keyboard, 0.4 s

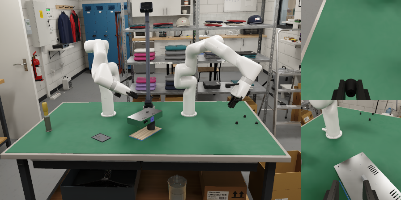R -132 529 1696, 79 54 28, 34 -1 -94, 34. L 495 564 1559, -51 86 -8, -15 0 99, 16. Camera 797, -1 32 95, 100 3 0

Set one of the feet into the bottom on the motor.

R> d4 f5 s13 i3 e10 l13 L> a90 r11 w26 k1 e3 j11 x6
